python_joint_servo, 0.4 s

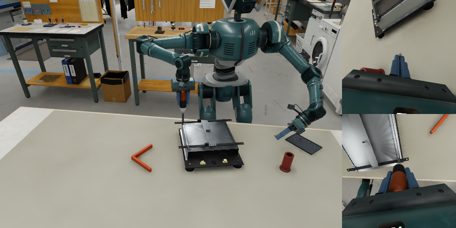R joints 101 80 -103 118 -89 87 38, 369 -358 216, 0 1 -100, 0 -100 -1, 34. L joints 52 31 -62 66 107 -62 61, 546 85 84, 3 -77 -64, -74 42 -53, 2. Torso joints 413. Base. Camera 1438 -528 822, -84 9 -53, 11 99 -2
right.servo_j([1.757, 1.393, -1.790, 2.067, -1.549, 1.519, 0.668])
right.gripper.move(0.034)
left.servo_j([0.913, 0.537, -1.083, 1.144, 1.866, -1.077, 1.065])
left.gripper.move(0.002)
torso.move(0.413)
base.move(0.000, 0.000, 0.000)

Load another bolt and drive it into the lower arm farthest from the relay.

right.servo_j([1.750, 1.390, -1.795, 2.060, -1.552, 1.514, 0.665])
right.gripper.move(0.000)
left.servo_j([0.888, 0.416, -1.025, 1.013, 2.034, -1.085, 1.504])
left.gripper.move(0.000)
